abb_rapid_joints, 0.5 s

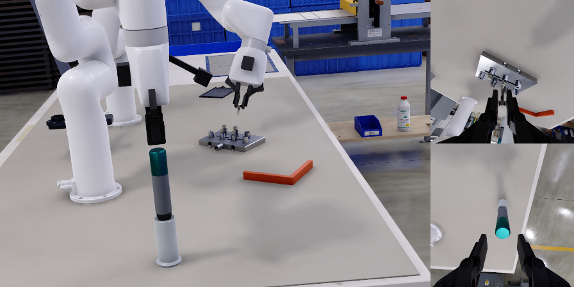R joints -20 -11 -41 119 -8 69 -62, 252 -718 265, 0 0 -100, 9 -100 0, 50. L joints 16 16 9 119 32 57 83, 448 53 112, -31 -39 -87, 94 -23 -23, 14. Camera 347 -1870 588, 1 95 -30, 100 -3 -7
T_ROB_R: MoveAbsJ [-19.9,-10.8,-40.7,119.3,-7.8,69.4,-62.4], vmax, fine, tool0;
T_ROB_R: g_MoveTo 49.7;
T_ROB_L: MoveAbsJ [15.6,16.1,8.9,119.2,31.9,57.1,83.3], vmax, fine, tool0;
T_ROB_L: g_MoveTo 13.5;

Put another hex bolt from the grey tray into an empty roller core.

T_ROB_L: MoveAbsJ [18.7,22.9,15.3,115.4,40.3,45.0,70.5], vmax, fine, tool0;
T_ROB_L: g_MoveTo 0.0;
